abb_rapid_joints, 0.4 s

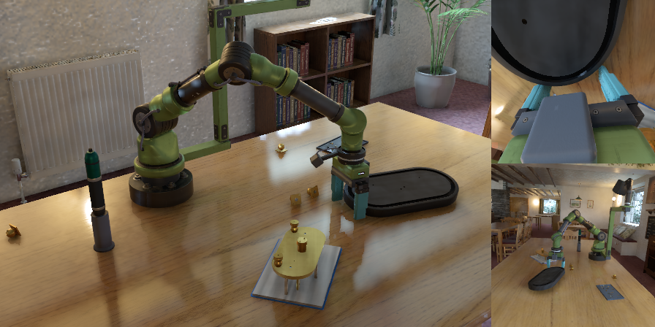R joints -17 52 38 85 -53 66 -30, 371 326 17, 0 0 -100, 97 -22 0, 94. Camera 1268 -612 718, -74 52 -42, 58 81 -2
MoveAbsJ [-16.7,51.8,37.8,85.0,-53.2,65.7,-30.2], vmax, fine, tool0;
g_MoveTo 94.0;

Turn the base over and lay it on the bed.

MoveAbsJ [-15.7,54.9,38.2,78.7,-55.0,69.4,-45.0], vmax, fine, tool0;
